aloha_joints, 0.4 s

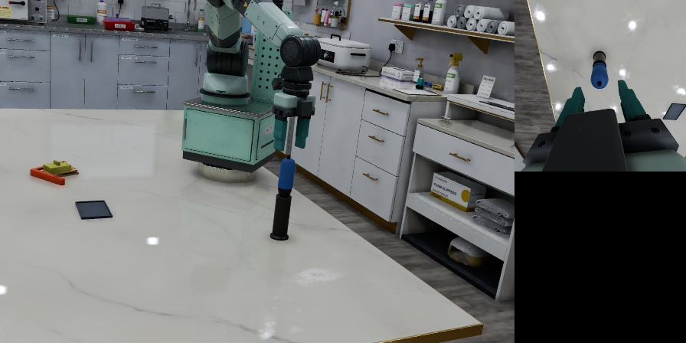R joints -12 49 47 88 -39 61 9, 407 325 246, 0 0 -100, 87 -50 0, 58. Camera 1778 732 598, -90 -32 -29, -36 93 10
[-0.206, 0.849, 0.824, 1.540, -0.683, 1.059, 0.154, 0.62]

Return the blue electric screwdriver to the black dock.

done
